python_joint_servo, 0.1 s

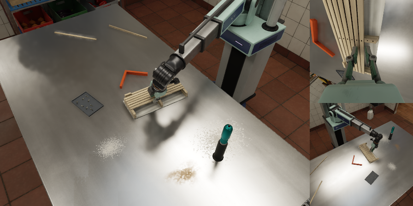R joints -17 85 121 124 -19 -94 24, 711 122 60, -5 -36 -93, 11 92 -37, 21. Torso joints 605. Base. Camera 1202 821 987, -38 -54 -75, -82 58 0
arm.servo_j([-0.292, 1.481, 0.121, 0.124, -0.336, -1.643, 0.414])
arm.gripper.move(0.021)
torso.move(0.605)
base.move(0.000, 0.000, 0.000)

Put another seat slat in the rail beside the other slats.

arm.servo_j([-0.292, 1.487, 0.121, 0.124, -0.336, -1.648, 0.412])
arm.gripper.move(0.022)
